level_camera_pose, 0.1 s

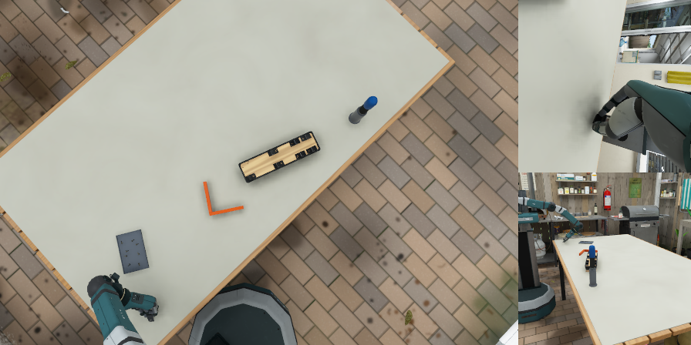R -393 1369 -374, 5 71 -70, 100 -1 6, 5, tips 15 31 124, 16 59 125, 6 44 69. Base. Camera 1386, 1 99 11, 100 -1 0
R402842157505571430600499506005t500500500i500500500m500500500 B500500500

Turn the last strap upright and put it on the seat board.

R402841157505571429600499506000t501511497i501490497m500500498
